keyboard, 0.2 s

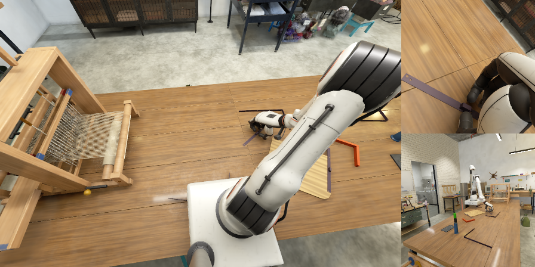R 335 788 498, 0 100 0, -60 0 80, 9, tips 24 45 154, 25 89 157, 9 61 105, -14 57 93, -30 55 84. Base. Camera 789, 0 85 53, 100 0 0

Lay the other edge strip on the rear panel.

> x6 thumb 0 4 0 index 0 -4 0
